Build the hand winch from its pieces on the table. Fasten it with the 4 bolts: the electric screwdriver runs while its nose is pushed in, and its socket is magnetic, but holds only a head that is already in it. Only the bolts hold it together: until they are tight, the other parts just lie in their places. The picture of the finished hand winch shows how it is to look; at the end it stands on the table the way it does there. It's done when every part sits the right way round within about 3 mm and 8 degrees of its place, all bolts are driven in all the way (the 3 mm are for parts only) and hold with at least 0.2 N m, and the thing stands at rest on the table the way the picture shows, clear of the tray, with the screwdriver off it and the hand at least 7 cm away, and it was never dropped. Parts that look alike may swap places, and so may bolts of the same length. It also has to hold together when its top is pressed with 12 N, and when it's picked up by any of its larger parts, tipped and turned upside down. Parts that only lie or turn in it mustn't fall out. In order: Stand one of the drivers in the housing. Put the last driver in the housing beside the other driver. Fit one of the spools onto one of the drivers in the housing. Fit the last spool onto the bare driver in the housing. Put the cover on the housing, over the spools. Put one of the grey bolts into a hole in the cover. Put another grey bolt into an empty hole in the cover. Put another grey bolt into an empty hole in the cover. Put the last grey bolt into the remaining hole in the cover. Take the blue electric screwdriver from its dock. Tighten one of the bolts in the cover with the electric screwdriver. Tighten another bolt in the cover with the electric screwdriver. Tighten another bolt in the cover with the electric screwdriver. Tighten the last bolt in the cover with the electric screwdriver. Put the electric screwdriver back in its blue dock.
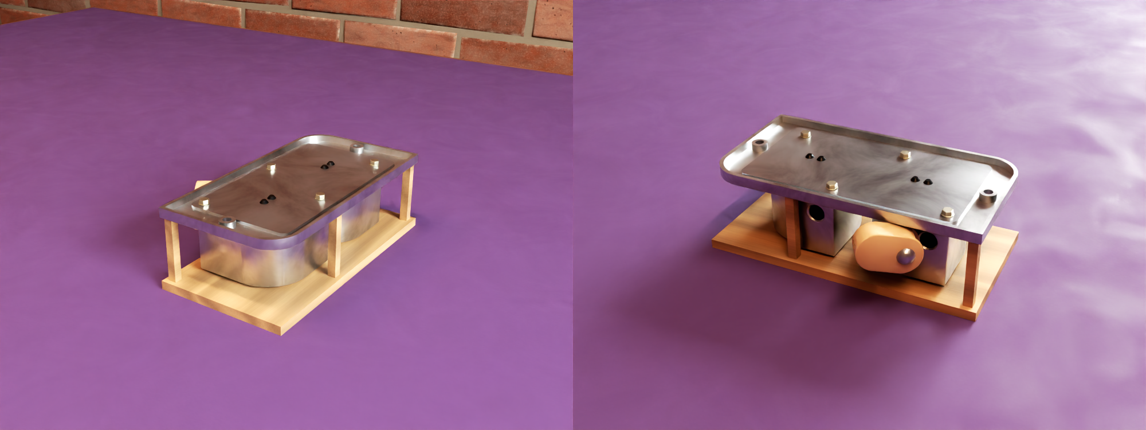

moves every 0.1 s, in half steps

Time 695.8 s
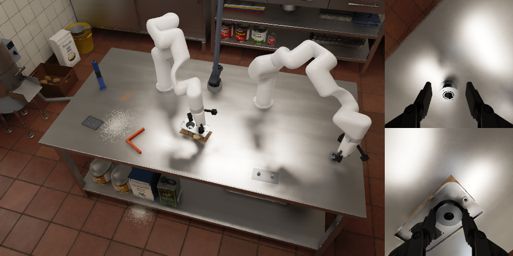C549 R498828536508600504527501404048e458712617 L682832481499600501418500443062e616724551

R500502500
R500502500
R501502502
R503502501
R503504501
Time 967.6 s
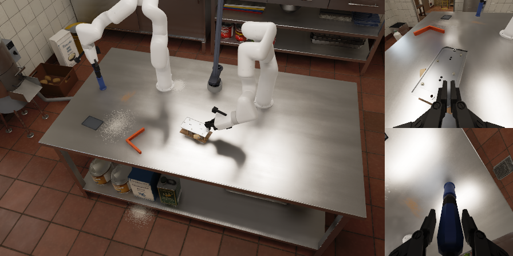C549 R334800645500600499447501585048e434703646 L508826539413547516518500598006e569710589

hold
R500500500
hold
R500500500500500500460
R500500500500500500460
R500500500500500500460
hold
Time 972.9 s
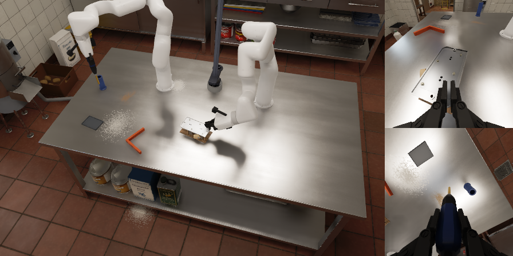C549 R343766613500600499447501585032e446703643 L508826539413547516518500598006e569710589

R563492412500498500500
R569492420e538506494
R576494421
R579496421
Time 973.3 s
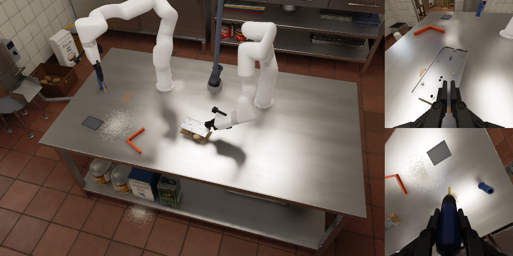C549 R358764594500600499446500584032e454705643 L508826539413547516518500598006e569710589

R582498427499498498500
R582494431
R583496433
R584500437e532510501
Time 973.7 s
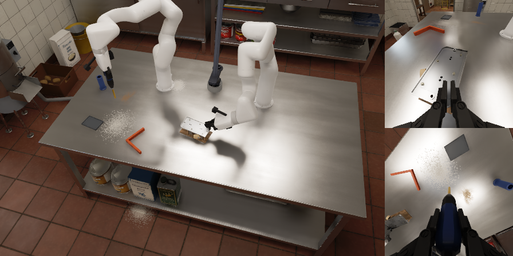C549 R376764579500600499445501584032e461706644 L508826539413547516518500598006e569710589

R588502439500498500500
R590502443
R592506446
R598506445
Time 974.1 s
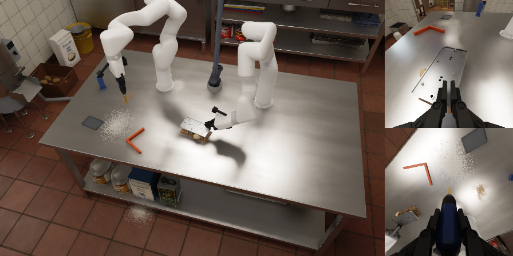C549 R396765566500600499445501583032e467708646 L508826539413547516518500598006e569710589

R598506450e525510505
R600504453500498500500
R597504457
R599508461
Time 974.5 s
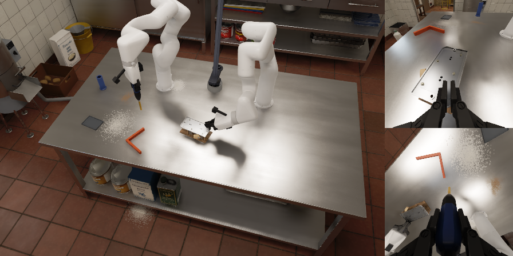C549 R417767556500600499444501583032e472710648 L508826539413547516518500598006e569710589

R601510464e519510506
R603510468
R607510472500498500500
R606512479
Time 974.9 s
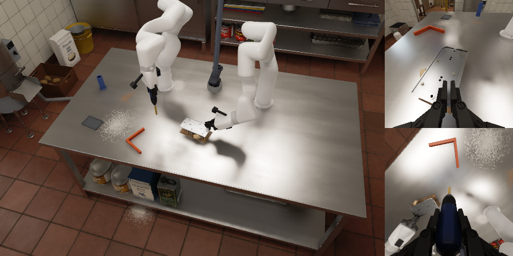C549 R440770549500600499444500583032e475712649 L508826539413547516518500598006e569710589

R607514485e522514513
R606516497
R608518505
R600520512500498500500
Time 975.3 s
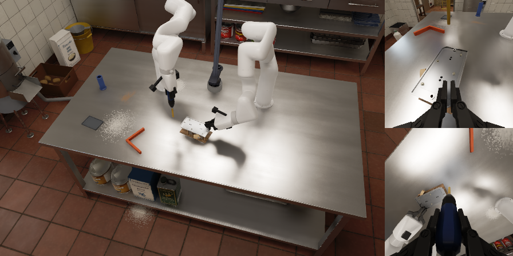C549 R463774547500600499443500582032e480715653 L508826539413547516518500598006e569710589

R590522517e523518527
R572526522
R557528520
R534526514
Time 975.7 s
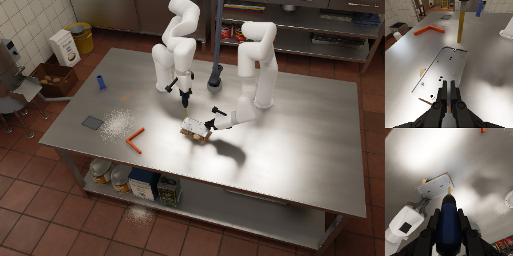C549 R480780551500600499443500582032e484719658 L508826539413547516518500598006e569710589

R522522507
R506520504
R501514502
R500506500
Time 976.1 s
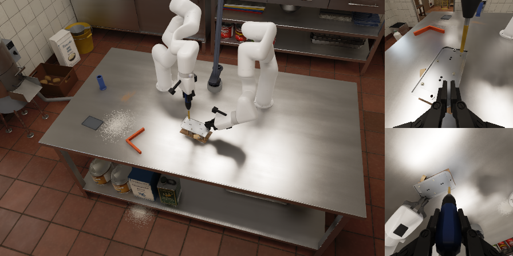C549 R483784553500600499443500582032e485719659 L508826539413547516518500598006e569710589

hold
hold
hold
hold
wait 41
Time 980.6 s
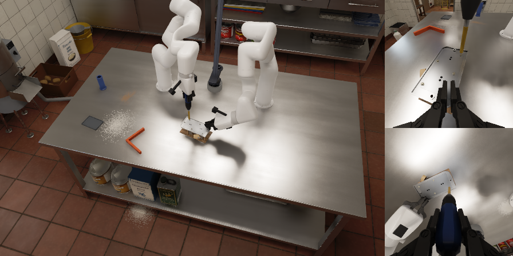C549 R483785552500600499443501582032e485719659 L508826539413547516518500598006e569710589

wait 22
R502498499
R502500499
R502502499
R502504499
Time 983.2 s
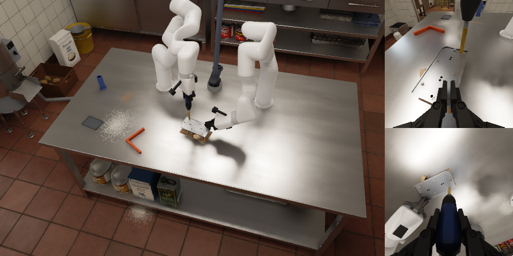C549 R483785552500600499443501582032e485719659 L508826539413547516518500598006e569710589

R500506500
R500506500
R500506500
R500498500
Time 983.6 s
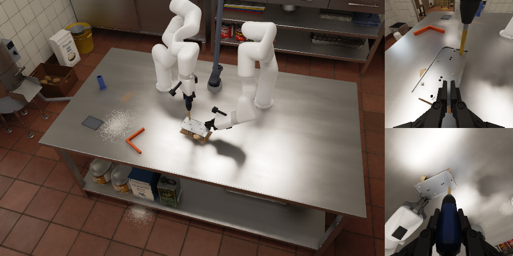C549 R483786552500600499443501582032e485719659 L508826539413547516518500598006e569710589

hold
hold
R500498500
hold
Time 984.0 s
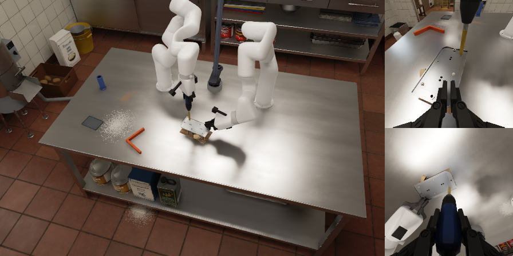C549 R483786552500600499443501582032e485719659 L508826539413547516518500598006e569710589

hold
hold
hold
R501498502
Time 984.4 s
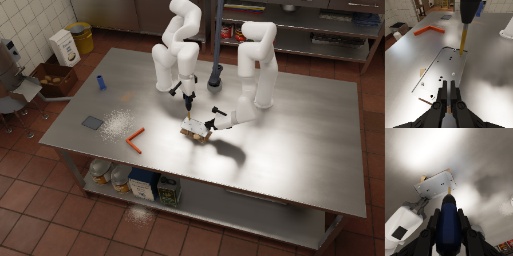C549 R483786552500600499443501582032e485719659 L508826539413547516518500598006e569710589

R501500502
R498500501
R496500500
R497502499
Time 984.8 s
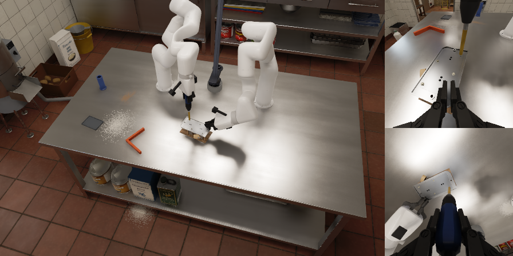C549 R483786552501600499443501582032e485719659 L508826539413547516518500598006e569710589

R501502497
R501500497
R502500499
R503500501
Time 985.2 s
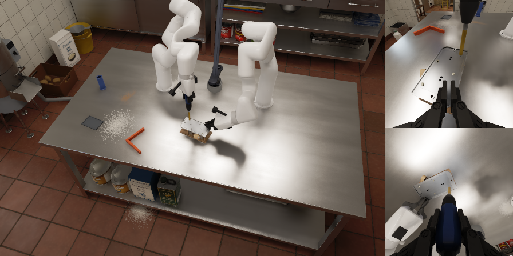C549 R483786552500600500443500582032e484719659 L508826539413547516518500598006e569710589

hold
R501500502
R498498501
R498500501
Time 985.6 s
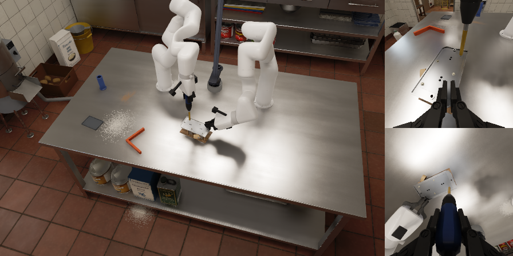C549 R483786552500600499443501582032e485719659 L508826539413547516518500598006e569710589

hold
hold
hold
hold
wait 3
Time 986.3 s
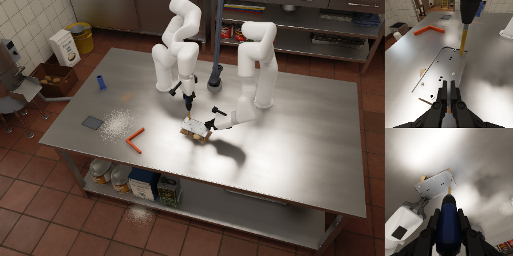C549 R483786552500600499443501582032e485719659 L508826539413547516518500598006e569710589

Re413444493
hold
R495504496
R507508501 L501502502
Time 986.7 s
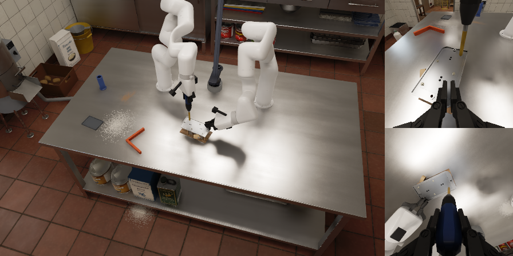C549 R483787552499600499443500582032e474712658 L508826539413547516518500598006e569710589

hold
R500506500
R503506501
R503508501
